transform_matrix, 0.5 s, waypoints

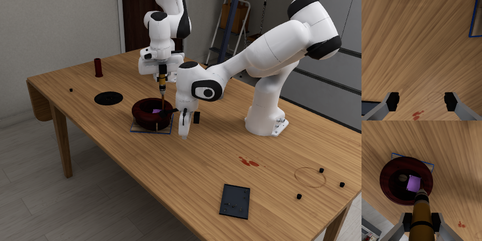R 385 19 223, -4 1 -100, -87 50 4, 30. L 467 276 114, 0 0 -100, -76 -66 0, 71. Camera 1236 1090 859, -57 -63 -53, -75 66 3
right matrix: -0.496 -0.867 -0.044 0.385 -0.868 0.496 0.011 0.019 0.012 0.044 -0.999 0.223; gripper: 0.030
left matrix: 0.655 -0.755 0.003 0.467 -0.755 -0.655 0.002 0.276 0.000 -0.004 -1.000 0.114; gripper: 0.071

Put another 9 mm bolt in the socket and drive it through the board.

right matrix: -0.494 -0.866 -0.080 0.391 -0.869 0.495 0.015 0.017 0.027 0.077 -0.997 0.221; gripper: 0.000
left matrix: 0.655 -0.756 0.003 0.467 -0.756 -0.655 0.001 0.276 0.002 -0.003 -1.000 0.114
